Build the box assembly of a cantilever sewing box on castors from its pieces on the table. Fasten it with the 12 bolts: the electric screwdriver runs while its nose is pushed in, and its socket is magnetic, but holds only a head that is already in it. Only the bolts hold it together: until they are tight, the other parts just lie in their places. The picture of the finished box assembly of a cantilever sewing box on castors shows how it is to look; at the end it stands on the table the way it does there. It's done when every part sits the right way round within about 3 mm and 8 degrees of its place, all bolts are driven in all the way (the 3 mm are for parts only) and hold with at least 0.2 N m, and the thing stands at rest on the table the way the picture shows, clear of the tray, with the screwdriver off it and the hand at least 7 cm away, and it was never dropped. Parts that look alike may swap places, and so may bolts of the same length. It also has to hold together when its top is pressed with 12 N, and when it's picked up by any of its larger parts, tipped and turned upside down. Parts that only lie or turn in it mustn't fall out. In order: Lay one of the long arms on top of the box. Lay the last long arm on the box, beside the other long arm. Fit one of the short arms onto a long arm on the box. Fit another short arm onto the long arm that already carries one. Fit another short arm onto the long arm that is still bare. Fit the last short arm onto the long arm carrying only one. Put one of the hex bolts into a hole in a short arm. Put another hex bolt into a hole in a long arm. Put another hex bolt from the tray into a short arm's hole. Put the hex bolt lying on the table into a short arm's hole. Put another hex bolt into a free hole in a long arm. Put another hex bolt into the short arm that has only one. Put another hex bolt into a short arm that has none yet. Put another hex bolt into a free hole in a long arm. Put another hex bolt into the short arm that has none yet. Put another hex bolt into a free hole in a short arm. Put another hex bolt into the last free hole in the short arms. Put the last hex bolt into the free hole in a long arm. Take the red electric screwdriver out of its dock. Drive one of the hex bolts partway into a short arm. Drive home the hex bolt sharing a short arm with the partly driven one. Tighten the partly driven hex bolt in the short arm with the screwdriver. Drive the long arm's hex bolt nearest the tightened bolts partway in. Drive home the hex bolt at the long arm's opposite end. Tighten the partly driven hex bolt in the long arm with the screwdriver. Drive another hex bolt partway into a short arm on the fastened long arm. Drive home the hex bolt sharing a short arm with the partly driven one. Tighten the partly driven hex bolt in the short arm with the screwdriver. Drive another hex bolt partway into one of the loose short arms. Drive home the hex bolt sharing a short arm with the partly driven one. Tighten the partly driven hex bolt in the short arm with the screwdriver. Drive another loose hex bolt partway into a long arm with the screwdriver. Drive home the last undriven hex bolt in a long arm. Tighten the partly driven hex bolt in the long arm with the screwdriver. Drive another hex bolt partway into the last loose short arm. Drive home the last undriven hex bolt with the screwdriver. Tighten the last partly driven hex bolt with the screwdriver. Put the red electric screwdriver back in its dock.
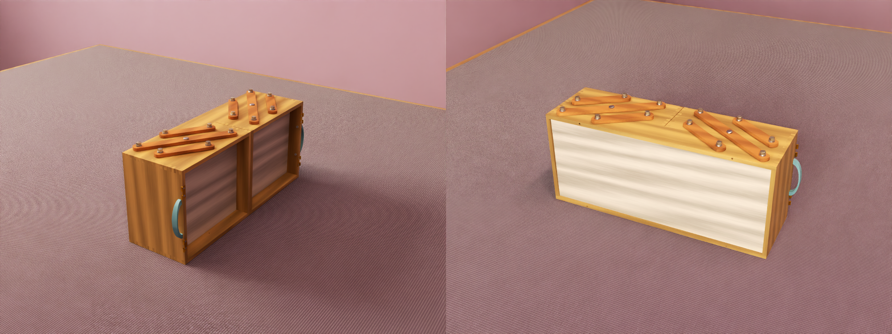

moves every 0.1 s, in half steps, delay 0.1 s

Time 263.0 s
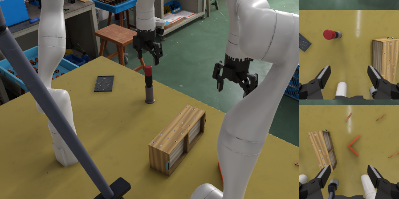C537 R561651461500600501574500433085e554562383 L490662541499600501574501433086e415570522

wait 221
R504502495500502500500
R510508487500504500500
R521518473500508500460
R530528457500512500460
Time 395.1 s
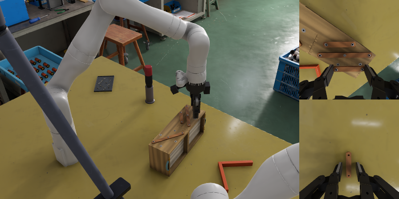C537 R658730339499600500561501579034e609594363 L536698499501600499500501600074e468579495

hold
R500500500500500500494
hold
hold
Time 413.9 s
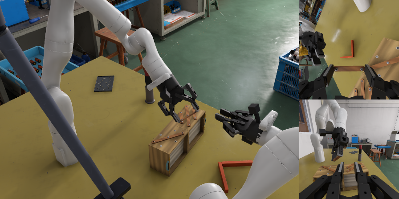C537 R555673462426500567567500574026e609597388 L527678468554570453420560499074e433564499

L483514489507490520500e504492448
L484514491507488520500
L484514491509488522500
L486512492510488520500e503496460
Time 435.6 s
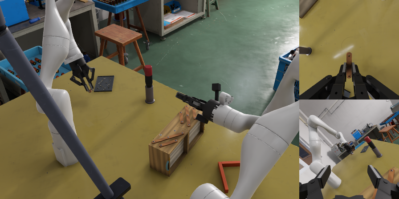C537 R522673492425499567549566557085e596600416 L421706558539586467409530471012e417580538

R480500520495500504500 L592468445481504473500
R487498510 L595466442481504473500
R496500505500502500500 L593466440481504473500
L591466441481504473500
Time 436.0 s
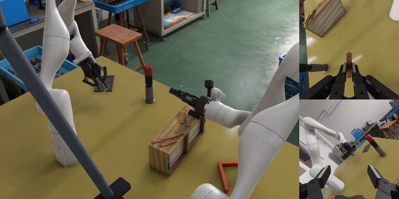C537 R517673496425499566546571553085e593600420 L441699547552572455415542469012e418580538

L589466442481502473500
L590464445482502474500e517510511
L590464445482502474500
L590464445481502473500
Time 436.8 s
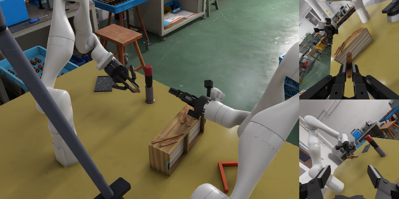C537 R517673496426499567547571553085e593600420 L479684523570535437433562459012e425584542

L589466442483500472500
L588466444483500472500
L582468449484498475500
L571472456486498479500
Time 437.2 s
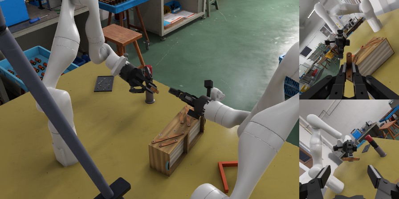C537 R517673496426499567547571553085e593600420 L497677512574513434445568452012e432590546

L551480469489498484500
L532488481494498491500e524516505
L513496493498498496500
hold
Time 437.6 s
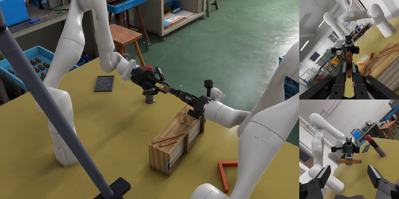C537 R517673496426499567547571553085e593600420 L508672505575499433453570447012e438595549

hold
hold
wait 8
R499500502
R496500505
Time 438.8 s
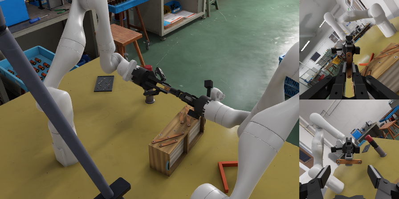C537 R517673496426499567547571553085e593600420 L509672504575499434454570446012e439595549

R491498508500498497500
R485498513500496497500
R483496515
R483500515498498499500
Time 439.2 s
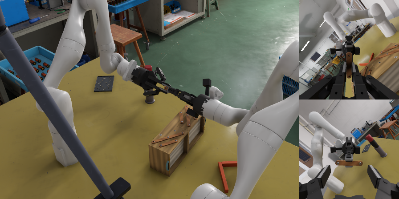C537 R515672498425500566547570554085e591600421 L509672504575499434454570446012e439595549

R486500512498498499497
R490498510
R496500505
R498500503
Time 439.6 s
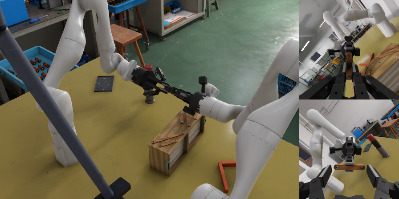C537 R512672501424501565546570554082e589600423 L509672504575499434454570446012e439595549

R497500500500500500495
hold
R500500500500500500491
hold
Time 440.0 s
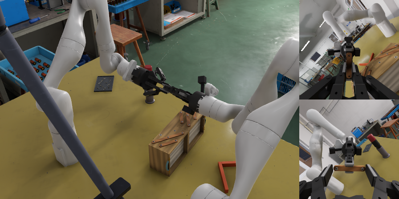C537 R512672501424501565546570554077e589600423 L509672504575499434454570446012e439595549

hold
hold
R500500500500500500494
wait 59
L500500500500500500514
hold
hold
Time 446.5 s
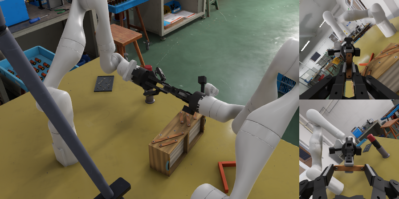C537 R512672501424501565547570554073e589600423 L509672504575499434454571446012e439595549

hold
hold
hold
R501500498 L499500502
R505500494 L494500505
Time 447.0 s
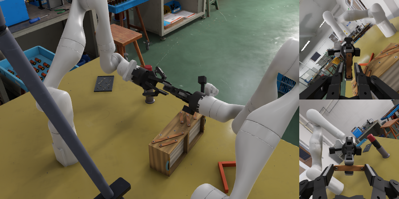C537 R512672501424501565547570554073e589600423 L509672504575499434454570446026e439595549

R508500489498500496500 L485502516502500501500
R512504484496500492500 L471508531505500504500
R509508482491500486500 L460512542510500507500
R506512479487500477500 L452520554516498512500
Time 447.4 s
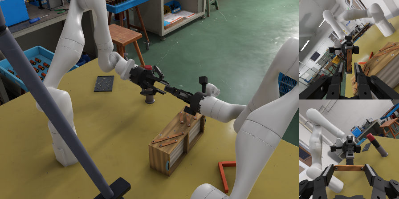C537 R513673499424504565548570553073e588597421 L506673508575501434453571447026e436595549

R499514479483498472500 L447526563522498517500
R496516479483498469500 L443532572527498521500
R493516480481498468500 L439534577530498523504
R493518480480498467500 L437536580532496524500
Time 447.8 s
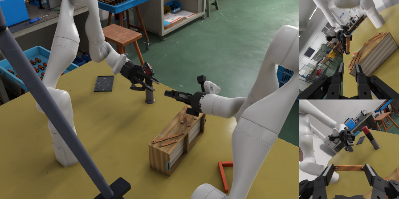C537 R514676495426523563560565547073e579585414 L495678520575518437446572457026e429589546

R495518481481498465500 L437536580532496524500
R493518480481498465500 L437538580531498526500
R494516478478496466500 L437538580531500526500
R496516479480496467500 L440536575529500525500
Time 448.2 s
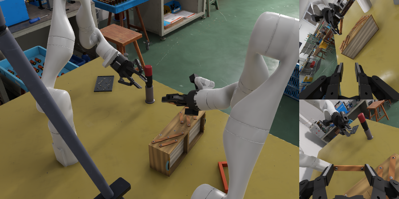C537 R512679491433548557574555540073e564573406 L481685536571544446435570471030e424582540

R496516482481496468500e421468475 L444534573529498525500
R495516484482496471500 L449532567526498522500
R495512484481496473500e427480484 L454528560523500520500
R495514481482496474500 L454528558523500520500
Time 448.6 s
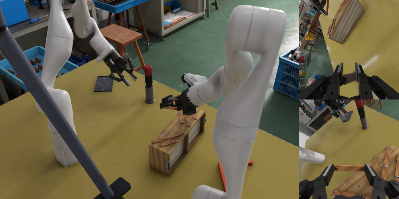C537 R511683487445569547583543535073e549567401 L469692551563565457424563483030e424579536

R495512481482496474500e434488490 L452528559524500521500e514494488
R495514481482496474500 L449528560524500521500
R496512482482496474500e437496497 L450528562524502521500
R497514480482496474500 L447526566525502524500
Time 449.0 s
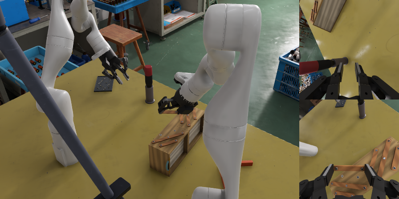C537 R510685483457583537589531533073e537564399 L459698564553579469416553492030e425579535

R496514479481494473500e434502507 L445528569526500525500
R494516478477494470500 L441532574528500526500
R493520477476494469500e429512521 L438536578528502526500
R496520479476494469500 L433538577528502529500
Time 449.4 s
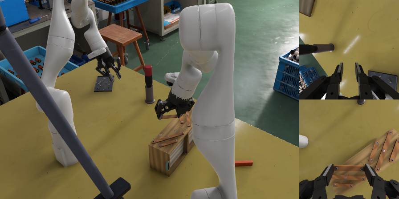C537 R509688479473593524593518533073e524564400 L448704578538591484408539501030e428578534

R496522479476492472500 L433538577528500529500
R496522479479494474500 L437534575528500529500
R496528482483496479500 L441534571527500528500
R497532488488496486500 L448532561523502525500
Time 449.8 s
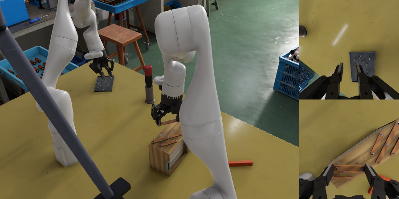C537 R509691475492599508594505535073e513568404 L434712594519598502402519508030e432581536

R499530492492498491500 L459536547517502521500
R498522496 L469536534513500515500
R498512499 L481534521508500509500
R501506498 L492526507505500504500
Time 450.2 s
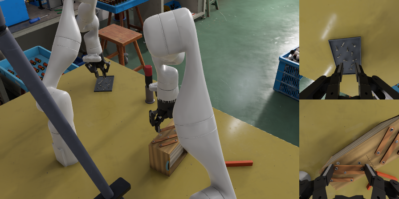C537 R508697473499600502593500536073e508571409 L425719605505599515401504510030e436585539

L497516500
hold
hold
hold
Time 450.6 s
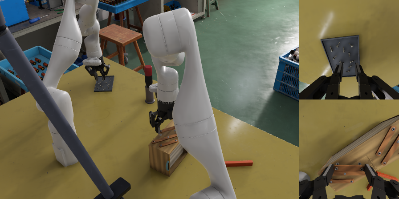C537 R508698473499600502593500536073e508571409 L424723606504599517401502510030e436587541

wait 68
L500500500500500500481
hold
hold
hold
hold
hold
hold
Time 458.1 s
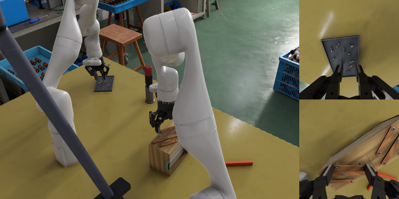C537 R508698473499600502593500536073e508571409 L424723606504599517401502510026e436587541

hold
L500502500500498500500
L500504500500494500500
L500508497500488500500
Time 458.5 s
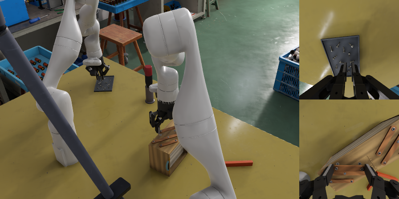C537 R508698473499600502593500536073e508571409 L424723606504599517400502509011e436587541

L500512497500482500500
L498516496500480500500
L498518496500478500500e528514503
L498518496500482500500
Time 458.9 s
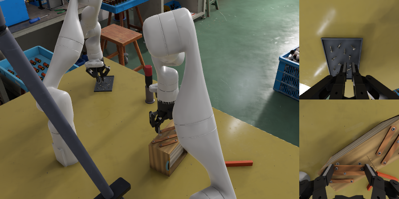C537 R508698473499600502593500536073e508571409 L424726605502599517400502496011e439588542

L500516497500488500500
L497512500
L501510498
L501506498
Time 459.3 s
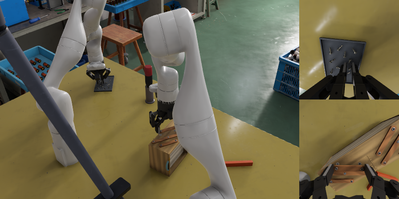C537 R508698473499600502593500536073e508571409 L424729605500599517401502489011e442591543

hold
L500502500
L500502500
L500502500500500500497
hold
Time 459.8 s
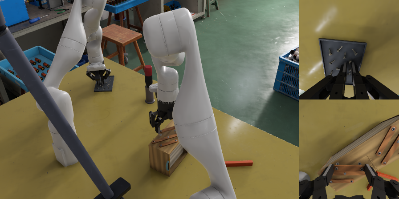C537 R508698473499600502593500536073e508571409 L424729605500599517401502489011e442591543

L500502500500500500496
hold
hold
hold
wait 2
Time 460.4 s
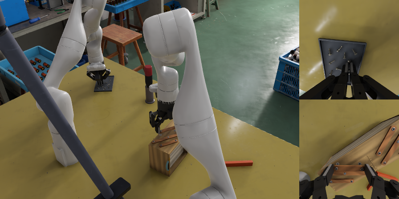C537 R508698473499600502593500536073e508571409 L424729605500599517401502489003e442591543

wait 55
R500502500
R499504502
R500508500
R500508500
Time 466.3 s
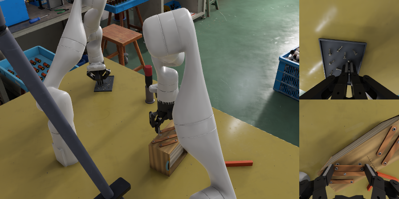C537 R508698473499600502593500536073e508571409 L424729605500599517401502489003e442591543

R498508499
R498508499
R500508500
R500508500
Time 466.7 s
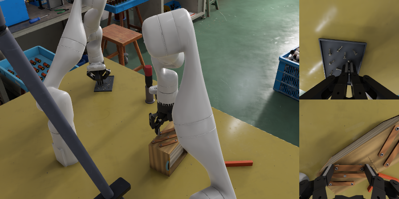C537 R508700473499600502593500536073e507572410 L424729605500599517401502489003e442591543

R499506502
R498506499
R500506500
R500506500
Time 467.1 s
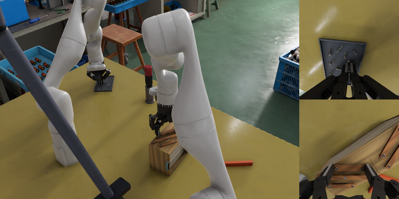C537 R508701473499600502593500536073e507572411 L424729605500599517401502489003e442591543

R500506500
R500508500
hold
R500506500
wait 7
Re489504502
hold
hold
